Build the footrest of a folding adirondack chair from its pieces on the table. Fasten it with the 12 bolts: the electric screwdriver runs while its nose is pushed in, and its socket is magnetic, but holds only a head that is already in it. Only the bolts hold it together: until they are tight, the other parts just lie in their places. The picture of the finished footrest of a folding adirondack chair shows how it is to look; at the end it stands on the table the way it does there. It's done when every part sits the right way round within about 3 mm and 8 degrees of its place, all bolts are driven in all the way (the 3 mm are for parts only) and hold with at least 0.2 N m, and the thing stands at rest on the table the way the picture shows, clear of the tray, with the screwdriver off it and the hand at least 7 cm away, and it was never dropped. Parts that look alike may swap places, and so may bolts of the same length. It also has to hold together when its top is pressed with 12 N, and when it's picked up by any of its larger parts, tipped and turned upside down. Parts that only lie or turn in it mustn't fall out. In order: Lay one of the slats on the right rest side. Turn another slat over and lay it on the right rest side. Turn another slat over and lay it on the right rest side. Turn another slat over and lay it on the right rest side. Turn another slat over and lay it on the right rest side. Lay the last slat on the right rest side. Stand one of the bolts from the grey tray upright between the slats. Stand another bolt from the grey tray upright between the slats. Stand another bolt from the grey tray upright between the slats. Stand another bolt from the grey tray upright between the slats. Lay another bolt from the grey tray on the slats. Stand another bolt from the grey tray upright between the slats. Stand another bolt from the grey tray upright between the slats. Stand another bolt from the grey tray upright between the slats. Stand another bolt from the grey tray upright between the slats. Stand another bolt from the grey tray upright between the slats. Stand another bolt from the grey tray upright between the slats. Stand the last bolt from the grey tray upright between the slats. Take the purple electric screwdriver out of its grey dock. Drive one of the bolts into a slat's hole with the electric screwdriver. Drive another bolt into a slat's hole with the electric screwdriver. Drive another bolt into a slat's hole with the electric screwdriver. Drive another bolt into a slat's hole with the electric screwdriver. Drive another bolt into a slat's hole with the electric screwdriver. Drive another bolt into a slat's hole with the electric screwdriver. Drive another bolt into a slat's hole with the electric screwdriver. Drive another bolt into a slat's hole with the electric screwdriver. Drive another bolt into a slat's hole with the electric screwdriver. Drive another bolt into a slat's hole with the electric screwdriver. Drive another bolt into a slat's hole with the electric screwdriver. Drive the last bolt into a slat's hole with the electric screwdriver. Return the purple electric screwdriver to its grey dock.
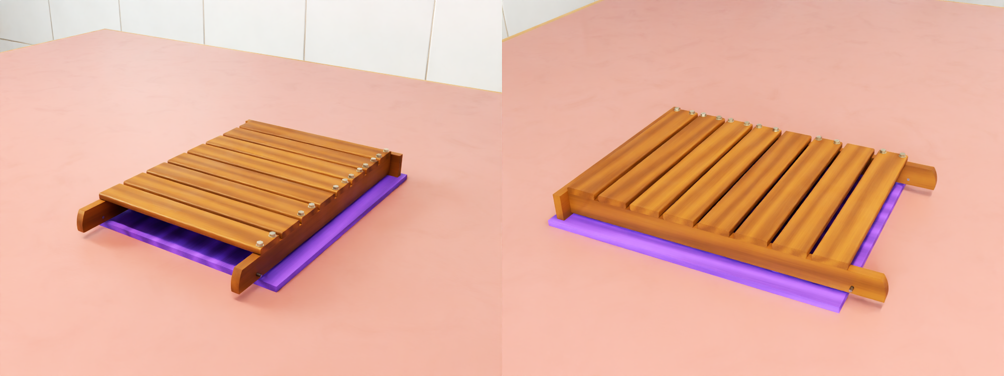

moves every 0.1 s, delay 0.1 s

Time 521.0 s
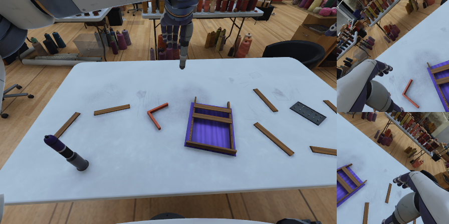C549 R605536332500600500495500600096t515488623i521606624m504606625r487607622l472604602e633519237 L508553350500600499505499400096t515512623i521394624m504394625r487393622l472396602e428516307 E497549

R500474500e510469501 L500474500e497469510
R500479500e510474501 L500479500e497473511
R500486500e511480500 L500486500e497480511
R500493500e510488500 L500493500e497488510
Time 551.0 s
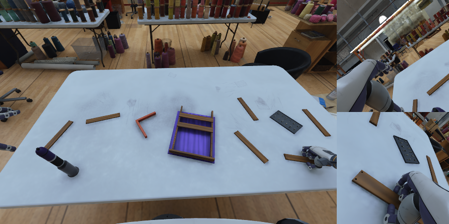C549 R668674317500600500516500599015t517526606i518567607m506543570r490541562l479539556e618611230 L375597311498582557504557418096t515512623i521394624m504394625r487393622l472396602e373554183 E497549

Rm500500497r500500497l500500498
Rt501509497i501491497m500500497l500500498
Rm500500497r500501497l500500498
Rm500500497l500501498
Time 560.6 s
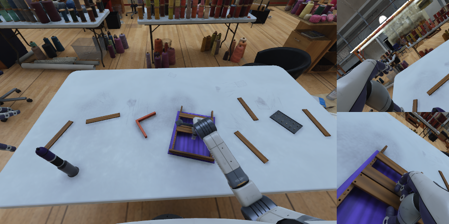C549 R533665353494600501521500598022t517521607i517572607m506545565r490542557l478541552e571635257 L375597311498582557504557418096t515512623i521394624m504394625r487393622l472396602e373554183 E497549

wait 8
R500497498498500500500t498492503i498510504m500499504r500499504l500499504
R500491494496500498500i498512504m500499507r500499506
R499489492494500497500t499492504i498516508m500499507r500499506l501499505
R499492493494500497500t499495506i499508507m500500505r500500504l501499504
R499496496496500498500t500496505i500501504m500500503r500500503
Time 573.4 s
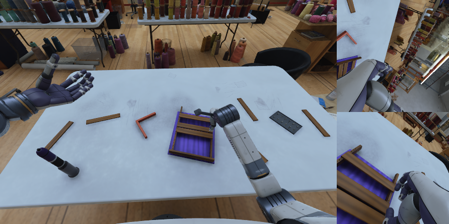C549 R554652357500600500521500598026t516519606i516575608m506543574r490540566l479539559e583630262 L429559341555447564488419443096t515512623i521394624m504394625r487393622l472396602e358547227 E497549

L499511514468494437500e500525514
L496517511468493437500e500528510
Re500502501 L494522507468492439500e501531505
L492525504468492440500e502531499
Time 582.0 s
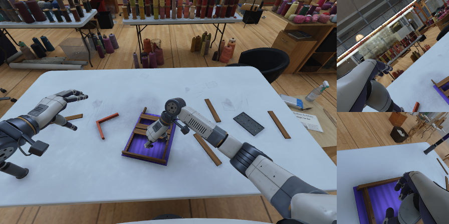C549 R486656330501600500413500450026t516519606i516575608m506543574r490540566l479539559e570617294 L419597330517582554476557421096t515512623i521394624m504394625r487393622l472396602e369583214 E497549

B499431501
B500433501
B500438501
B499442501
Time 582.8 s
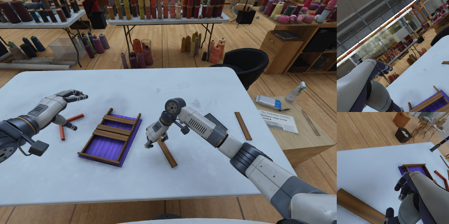C549 R486656330500600500413500450026t516519606i516575608m506543574r490540566l479539559e567617294 L419597330517582554476557421096t515512623i521394624m504394625r487393622l472396602e366583214 E497549

B500478500
B499487500
B500495500
hold
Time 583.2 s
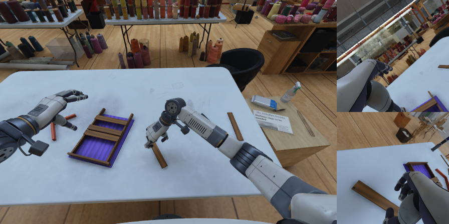C550 R486656329500600500413500450026t516519606i516575608m506543574r490540566l479539559e565617293 L419597330517582554476557421096t515512623i521394624m504394625r487393622l472396602e364583213 E497549

hold
hold
hold
hold
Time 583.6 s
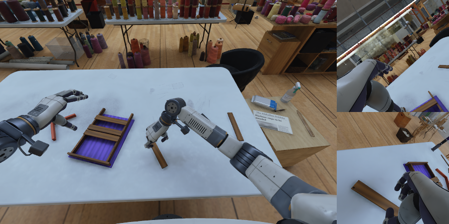C549 R486656329501600500413500450026t516519606i516575608m506543574r490540566l479539559e566617293 L419597330517582554476557421096t515512623i521394624m504394625r487393622l472396602e365583213 E497549

hold
hold
hold
hold
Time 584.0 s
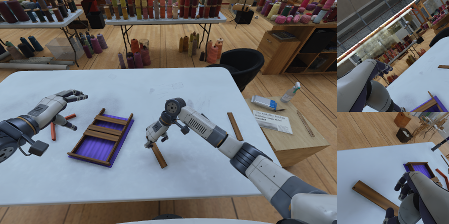C549 R486656329501600500413500450026t516519606i516575608m506543574r490540566l479539559e566617293 L419597330517582554476557421096t515512623i521394624m504394625r487393622l472396602e365583213 E497549

hold
hold
hold
hold
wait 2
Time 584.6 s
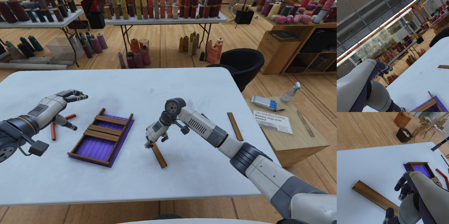C549 R486656330501600500413500450026t516519606i516575608m506543574r490540566l479539559e566617293 L419597330517582554476557421096t515512623i521394624m504394625r487393622l472396602e365583214 E497549

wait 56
Lm500503500
Li498500500m500520498r500513502l500503502
Li496500500m500547483r500540494l502524507
Li495500500m502555459r502561468l506556494
Lm502538454r503550450l507560465
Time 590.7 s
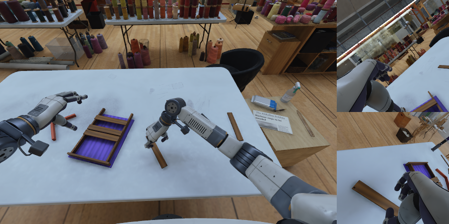C549 R486656330501600500413500450026t516519606i516575608m506543574r490540566l479539559e566617293 L419597330517582554476557421085t515512623i518395624m504431616r487423620l473412608e365583214 E497549

Li498500500m502515468r502524457l504537454
Lr501505479l501508468
Ll500499486
Lm500500499r500500495l501499494
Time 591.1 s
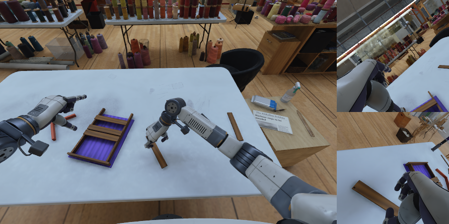C549 R486656330501600500413500450026t516519606i516575608m506543574r490540566l479539559e566617294 L419597330517582554476557421072t515512623i515395624m506457575r490461571l478461564e365583214 E497549

Lr500499495
hold
hold
R499502500
R497508501
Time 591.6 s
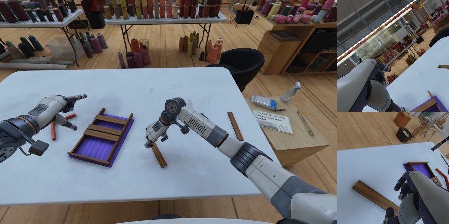C549 R486656330501600500413500450026t516519606i516575608m506543574r490540566l479539559e566617294 L419597330517582554476557421072t515512623i515394624m506457574r490460566l479461559e365583214 E497549

R495516502500501500500
R492524503
R491529503500502501500
R493528502
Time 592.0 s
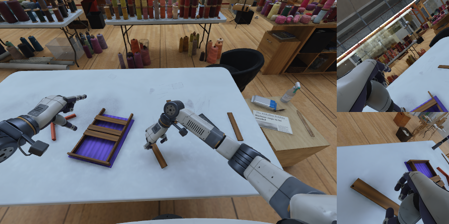C549 R484661330501600500413500451026t516519606i516575608m506543574r490540566l479539559e564617293 L419597330517582554476557421072t515512623i515394624m506457574r490460566l479461559e365583214 E497549

R497524501
R499518500
R500513500
R500507500
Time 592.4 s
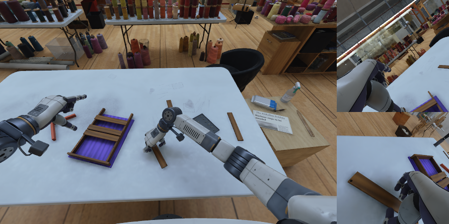C549 R482672331500600499412499452026t516519606i516575608m506543574r490540566l479539559e561619291 L419597330517582554476557421072t515512623i515394624m506457574r490460566l479461559e365583214 E497549

R500504500
hold
hold
hold
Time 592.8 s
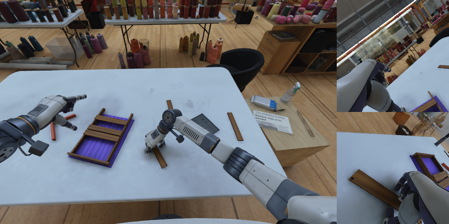C549 R482673331500600500412500452026t516519606i516575608m506543574r490540566l479539559e560620291 L419597330517582554476557421072t515512623i515394624m506457574r490460566l479461559e365583214 E497549

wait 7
R500501500
R500502500
R500502500
R500502500
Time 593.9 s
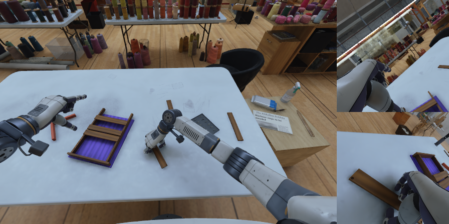C549 R482674331500600500412500452026t516519606i516575608m506543574r490540566l479539559e560620291 L419597330517582554476557421072t515512623i515394624m506457574r490460566l479461559e365583214 E497549

Rt500505500i500495500
Rt500502500i500498500m500500499r500500499
Rt500505499i501495499m500500497r500500497l500500498
Rt500508498i501492497
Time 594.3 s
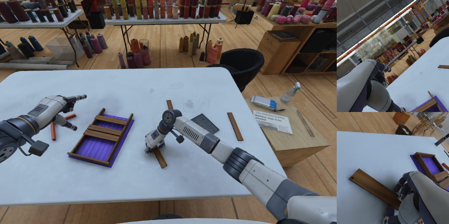C549 R482674331500600500412499452021t516522606i517572607m506543573r490540565l479539559e560620291 L419597330517582554476557421072t515512623i515394624m506457574r490460566l479461559e365583214 E497549

Rt500508498i501492497m500500497r500500497l501500497
Rt501508498i501493498m500500497r500500497
R500501500t501503499i500497500m500500497r500500497l501501497
Ri500498500m500500497r500500497
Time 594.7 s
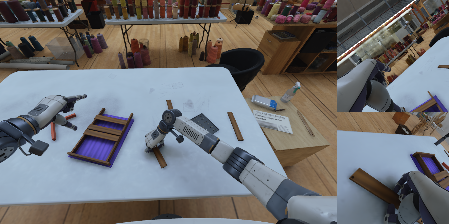C549 R482674331500600500412500452015t516526606i517568606m506544569r490540561l480539556e560620291 L419597330517582554476557421072t515512623i515394624m506457574r490460566l479461559e365583214 E497549

R500502500t500501500i500499501m500500497r500500497l500500498
Rt500500501i500500501m500500497r500501498l500500498
Ri500499500m500501498l499501499
Rt500503499i500496499
Rt501506498i501493498m500501499r499501499l500501499
Rm500500498
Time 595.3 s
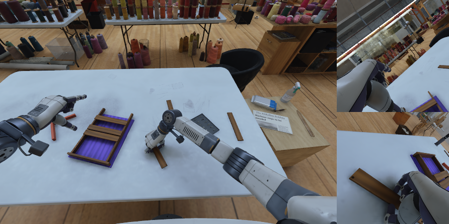C549 R482674331500600500412500452015t517526606i517568607m506545565r490542558l478541553e560620291 L419597330517582554476557421072t515512623i515394624m506457574r490460566l479461559e365583214 E497549

Rt501509497i501491497r500501498l500501498
Rm500500498
hold
Rr500501499
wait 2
Re495505495
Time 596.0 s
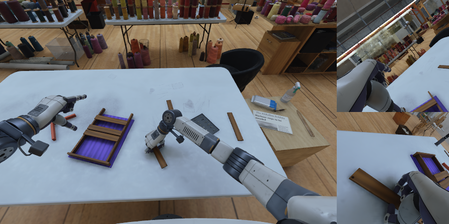C549 R482674331500600500412500452015t517527606i517568607m506545563r490543556l478542551e560620291 L419597330517582554476557421072t515512623i515394624m506457574r490460566l479461559e365583214 E497549

hold
hold
hold
hold
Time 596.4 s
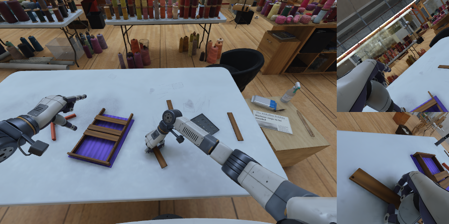C549 R482674331500600500412499452015t517527606i517568607m506545563r490543556l478542551e559621290 L419597330517582554476557421072t515512623i515394624m506457574r490460566l479461559e365583214 E497549

hold
R500499500 L502501501500501500500t500492502i500507502
R500491500 L509503502499503500500t500488501i500511501
R500482500 L520505503499506501500t500488501i500513501
R500472500 L533507504498509501500t500490498i500512495
R501469500499501500500 L542509504497512501500t500491493i500512487
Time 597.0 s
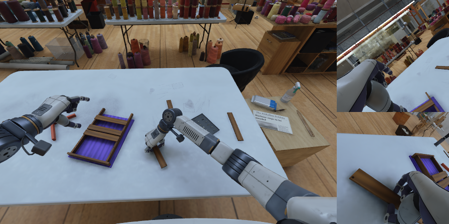C549 R482669331500600500412500452015t517527606i517568607m506545563r490543556l478542551e560620290 L425598331519583552471556422053t515500625i515408625m506457574r490460566l479461559e363581219 E497549

R501471501498502502500i502491496 L543509504497513501500t500488485i500512483e494493538
R502476502497503504500 L540508504497512500500t501489488i500505494e503513534
R503479503494505507500 L540508504497512498500t500490497i500507499m500500498r500500498l500500499
R504479503491508510500 L541508503497513495500t500483496i502515494m500500497r500500497l500500497
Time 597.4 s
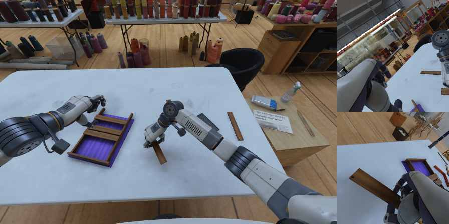C549 R483658331496600497411495454014t517527606i518568607m506545563r490543556l478542551e563619291 L441602332527585545458552426032t516485611i515421612m506457574r490460566l479461559e363583233 E497549

R506481504488511513500 L538509503497512491500t501483495i503517490m500500497r500500497
R507482505487512515500 L534509503497511487500t502479490i504519487m500500497r500500497l501500497
R507483506486513516500 L529509503496509483500t500510497i498490502m500500502r500500502l500500502
R507484505487513516500 L524508503496508480500m500500502r500500502
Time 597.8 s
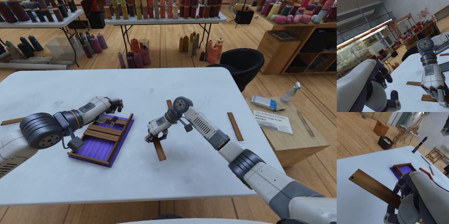C549 R484651332480597485408476468014t517527606i518568607m506545563r490543556l478542551e565621288 L455605333542583537454554430004t517467607i519440602m506457571r490460563l479461556e366590240 E497549

R507485504487512515500 L520507503496506479500
R506485503488511514500 L517506503496505479500t500506500m500500502r500500502l500500502e506508506
R505485504488511513500t500508498 L516506503496504480500e516527500
R505486503488512514500 L517508503495505479500
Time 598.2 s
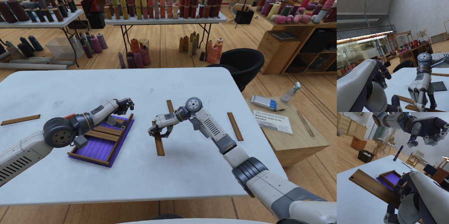C549 R486645333457587474412453489014t517527606i518568607m506545563r490543556l478542551e568624283 L464607334566570528463562431026t516481606i516425608m506457573r490460565l478461559e368593244 E497549

R506485503487512515500 L519508502495506477500
R507484503487512516500e509507485 L520507502496506476500
R507484504486513516500t500509497 L520507502496505476500
R507485504486513515500 L521509502496505476500
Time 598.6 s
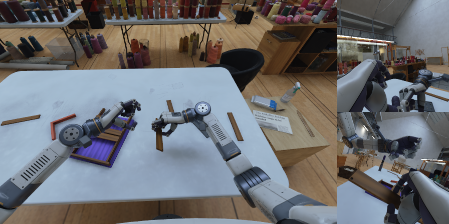C549 R488637335434569469425435515014t517527606i518567607m506545563r490543556l478542551e571628275 L473610335588545518480567429026t516482606i516425608m506457574r490460566l478461560e389619239 E497549

R506485503486513516500 L521509502496505477500
R505484503487512516500e498511478 L519508503496505479500
R505485502487512516500e503509478 L518506504496505481500
R505485503487512515500e505507479 L515506503497504484500
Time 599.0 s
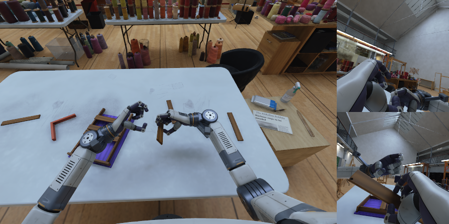C549 R489631336418549470442427537014t517527606i518567607m506545563r490543556l478542551e570632268 L480611335597520511494567426026t516482606i516425608m506457574r490460566l478461560e405630238 E497549

R505485503486513515500 L512505502497503488500
R505485502487513516500e501507476 L508503501498502492500
R504485501487513516500e501506476 L504502500499502495500
R504487502488512514500e502505478 L502501500500501497500
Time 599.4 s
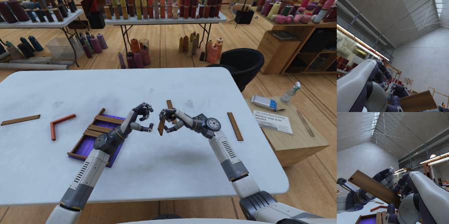C549 R491623338405523480469427561014t517527606i518567607m506545563r490543556l478542551e571635258 L486612336600502505503565424026t516482606i516425608m506457574r490460566l478461560e417635239 E497549

R504488502489510513500e499504480
R503490501491508511500 L501500500
R502492501493506508500
R501495500495505505500
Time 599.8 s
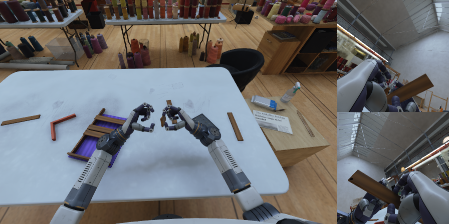C549 R492618339401505491490433574014t517527606i518567607m506545563r490543556l478542551e570637251 L486613336600500505504565424026t516482606i516425608m506457574r490460566l478461560e418635239 E497549

R501497500497503503500
R501498500498502502500
R501499500499501502500
hold
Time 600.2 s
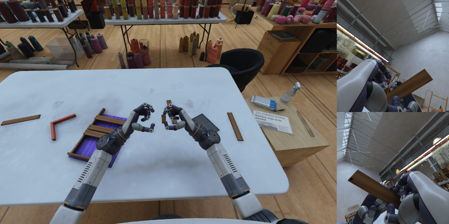C549 R493617339400501494495436576014t517527606i518567607m506545563r490543556l478542551e569637249 L486613336600500505504565424026t516482606i516425608m506457574r490460566l478461560e418635239 E497549

hold
hold
hold
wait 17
Rt501508497 L504501500500501499500
